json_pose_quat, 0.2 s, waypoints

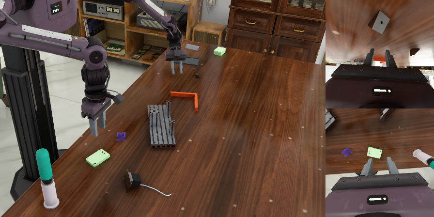R 456 -299 173, 0 -1 -100, 0 -100 1, 41. L 472 494 29, 35 -61 -71, 87 49 1, 32. Base. Camera 975 -1108 873, -28 79 -54, 93 36 4
{"right": {"position": [0.456, -0.299, 0.173], "rotation": [0.004, 1.000, -0.001, 0.000], "gripper": 0.041}, "left": {"position": [0.472, 0.494, 0.029], "rotation": [0.329, 0.469, 0.798, -0.187], "gripper": 0.032}, "base": [0.000, 0.000, 0.000]}

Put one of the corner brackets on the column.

{"left": {"position": [0.466, 0.505, 0.032], "rotation": [0.298, 0.513, 0.788, -0.168]}}
